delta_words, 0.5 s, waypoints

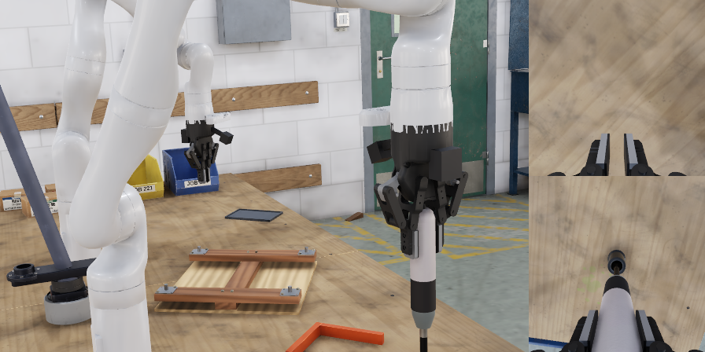R 186 283 911, 0 100 1, 87 -1 49, 32. L -184 403 1959, 0 100 1, -51 1 -86, 12. Camera 584, -1 21 98, 100 5 0

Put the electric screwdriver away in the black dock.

R down 50 close 32 L right 0
